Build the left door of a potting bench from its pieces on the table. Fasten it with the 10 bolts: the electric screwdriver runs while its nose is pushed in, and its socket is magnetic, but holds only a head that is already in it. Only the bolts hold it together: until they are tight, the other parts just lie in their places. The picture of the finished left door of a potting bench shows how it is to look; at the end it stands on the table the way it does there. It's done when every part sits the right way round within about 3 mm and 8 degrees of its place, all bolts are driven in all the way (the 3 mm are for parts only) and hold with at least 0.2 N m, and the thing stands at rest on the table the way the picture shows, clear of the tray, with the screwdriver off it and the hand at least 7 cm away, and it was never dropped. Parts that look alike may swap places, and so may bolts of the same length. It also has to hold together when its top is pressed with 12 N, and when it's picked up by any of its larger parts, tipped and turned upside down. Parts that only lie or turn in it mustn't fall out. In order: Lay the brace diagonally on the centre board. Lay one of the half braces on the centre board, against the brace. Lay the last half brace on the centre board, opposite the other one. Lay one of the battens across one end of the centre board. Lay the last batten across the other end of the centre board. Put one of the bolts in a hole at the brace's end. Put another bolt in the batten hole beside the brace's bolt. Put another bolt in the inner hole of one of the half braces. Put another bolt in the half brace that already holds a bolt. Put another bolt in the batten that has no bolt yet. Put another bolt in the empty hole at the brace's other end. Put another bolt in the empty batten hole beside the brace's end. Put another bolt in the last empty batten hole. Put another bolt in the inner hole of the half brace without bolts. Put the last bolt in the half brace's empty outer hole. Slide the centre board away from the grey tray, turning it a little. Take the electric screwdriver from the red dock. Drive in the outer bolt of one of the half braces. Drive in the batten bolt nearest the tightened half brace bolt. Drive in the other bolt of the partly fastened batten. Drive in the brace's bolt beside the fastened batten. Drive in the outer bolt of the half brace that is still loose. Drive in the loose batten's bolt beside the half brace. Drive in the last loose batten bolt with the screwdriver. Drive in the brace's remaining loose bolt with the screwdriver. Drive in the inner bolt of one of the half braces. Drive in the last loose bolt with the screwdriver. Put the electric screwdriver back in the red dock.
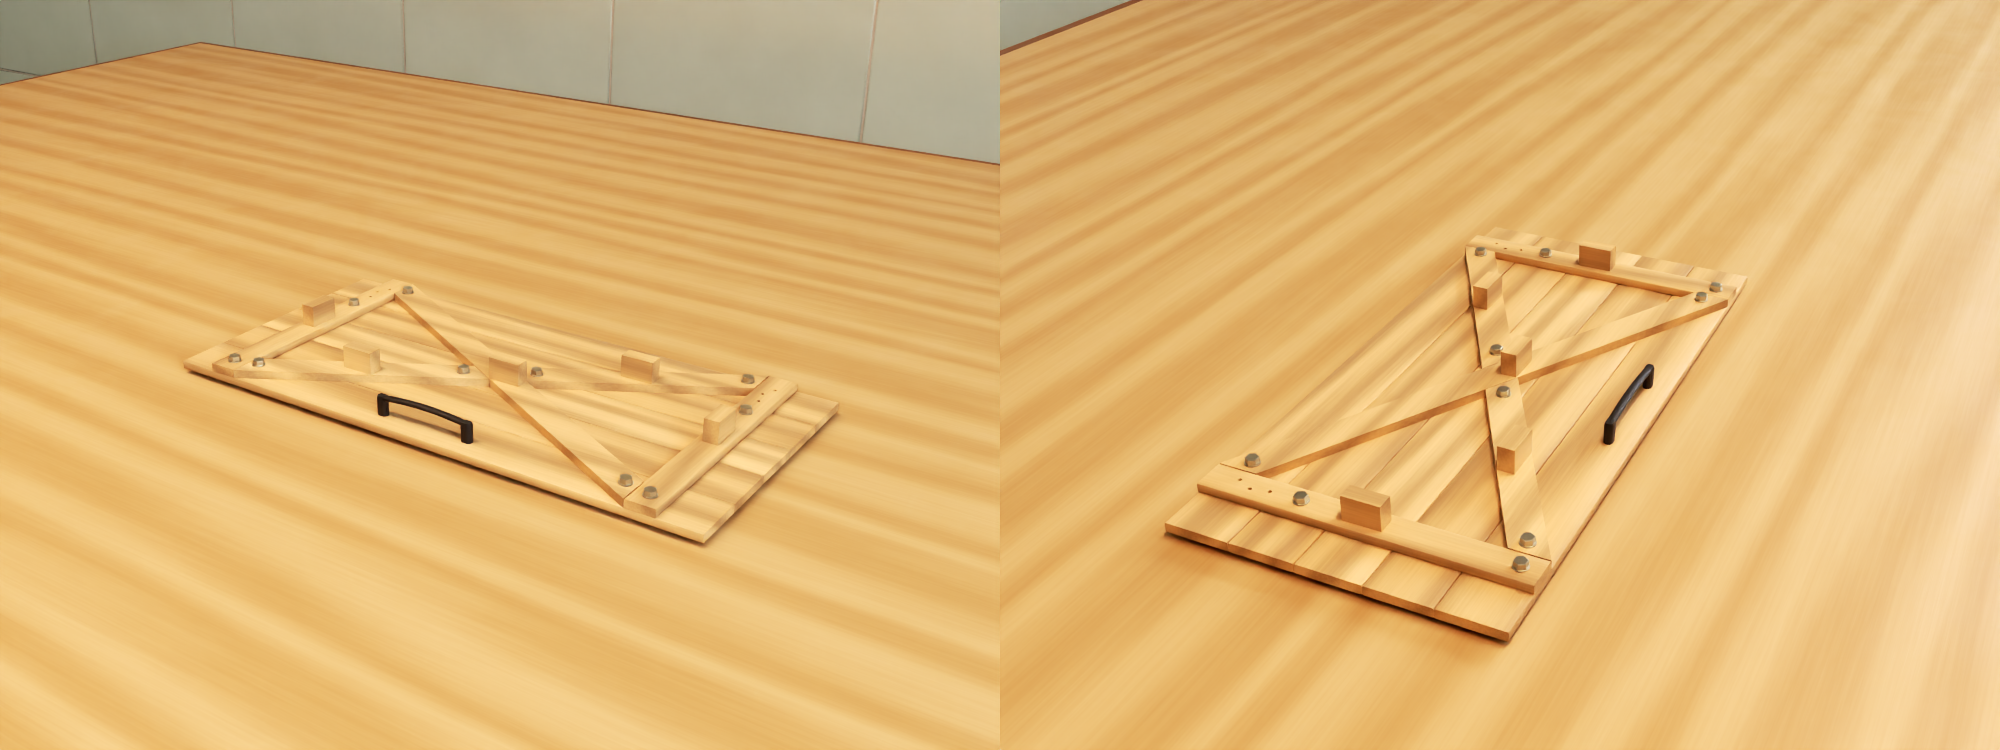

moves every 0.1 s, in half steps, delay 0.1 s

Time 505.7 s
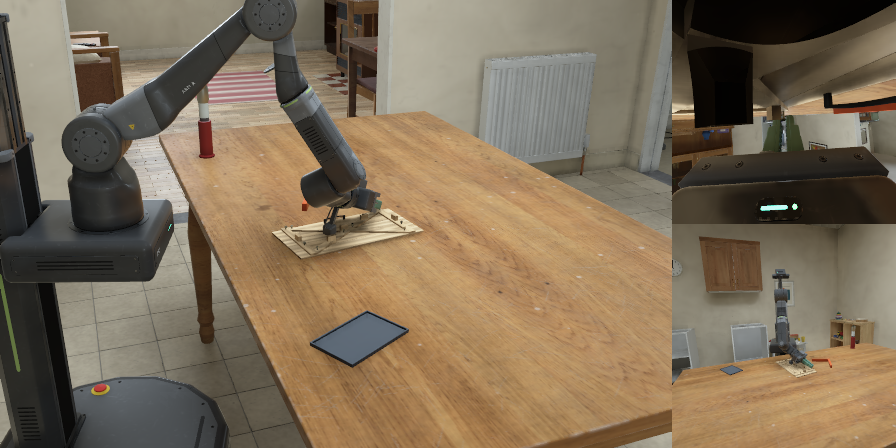C523 R524660652554544572420501560006e469543604

R502498495
R503498497
R501498502
R497498503
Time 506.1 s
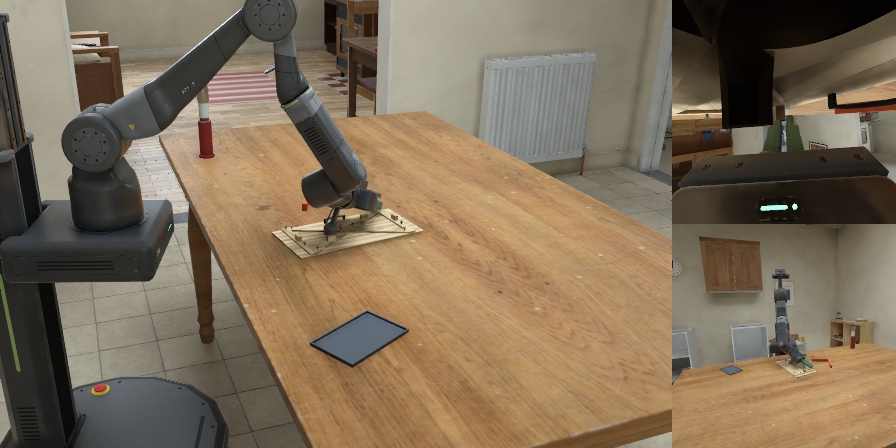C523 R525660651554544572420501560006e469543603

R494498502
R496498499
R499500498
R501500497
